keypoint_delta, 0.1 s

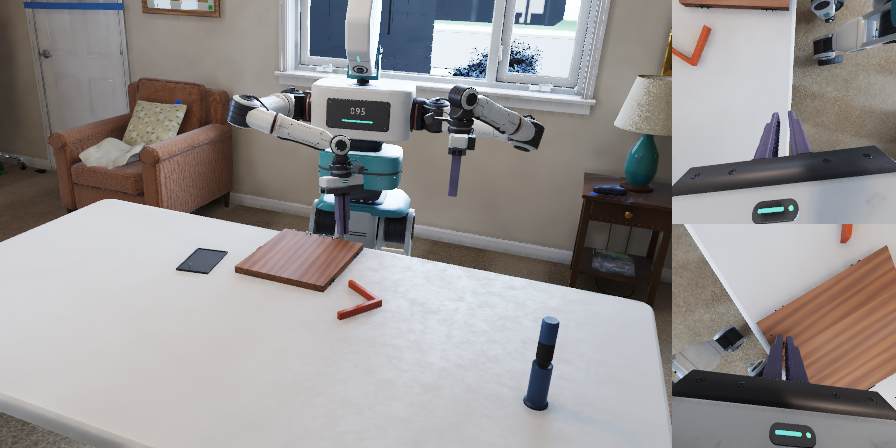R 43 703 1698, 6 98 -19, -88 -4 -48, 6. L 342 532 1599, 0 100 0, 21 0 98, 16. Base. Camera 767, 1 37 93, 100 -3 0

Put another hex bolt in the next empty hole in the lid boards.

R509508503501501508513503512 L500500500500499500500499500 B500500500
